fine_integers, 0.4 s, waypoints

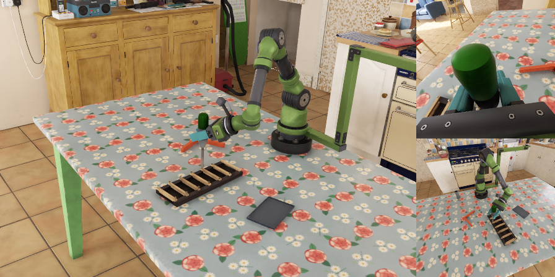R 457 -29 157, 45 -78 -44, -87 -50 0, 42. Camera 1245 1129 814, -53 -73 -43, -82 58 2
45704,-2915,15686,19832,-11439,12409,4225

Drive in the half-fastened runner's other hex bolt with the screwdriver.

45704,-2915,15086,19854,-11441,12378,3259
